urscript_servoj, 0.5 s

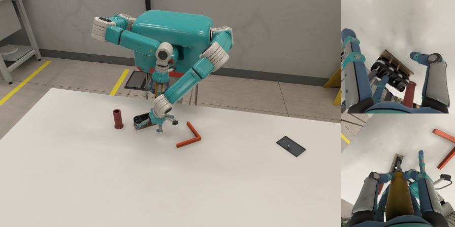R joints 110 20 -86 96 104 -84 79, 363 26 954, 5 -12 -99, 96 28 2, 28, tips 0 -19 123, 21 0 122, 0 23 122, -21 0 122. L joints 103 23 -123 76 -22 51 73, 432 28 813, -35 -31 -88, 67 58 -47, 68, tips 0 41 121, 96 0 109, 0 -40 121, -96 0 108. Torso joints 399. Base. Camera 1302 339 1649, -74 -20 -64, -27 96 2
servoj([1.9118, 0.3536, -1.4926, 1.6726, 1.8138, -1.4583, 1.3780]) # right
rq_move(198) # right
set_thumb([0.000, -0.019, 0.123]) # right
set_index([0.021, 0.000, 0.122]) # right
set_middle([0.000, 0.023, 0.122]) # right
set_ring([-0.021, 0.000, 0.122]) # right
servoj([1.8020, 0.4075, -2.1431, 1.3229, -0.3905, 0.8863, 1.2693]) # left
rq_move(118) # left
set_thumb([0.000, 0.041, 0.121]) # left
set_index([0.096, 0.000, 0.109]) # left
set_middle([0.000, -0.040, 0.121]) # left
set_ring([-0.096, 0.000, 0.108]) # left
set_torso([0.399])
set_base([0.000, 0.000, 0.0000])

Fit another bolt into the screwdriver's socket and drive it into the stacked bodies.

servoj([1.8731, 0.4364, -1.4771, 1.7297, 1.8132, -1.4055, 1.4510]) # right
rq_move(227) # right
set_thumb([-0.001, 0.006, 0.108]) # right
set_index([-0.013, 0.000, 0.098]) # right
set_middle([-0.003, -0.012, 0.098]) # right
set_ring([0.013, 0.000, 0.099]) # right
rq_move(119) # left
set_index([0.097, 0.000, 0.108]) # left
set_base([0.000, 0.000, 0.0001])
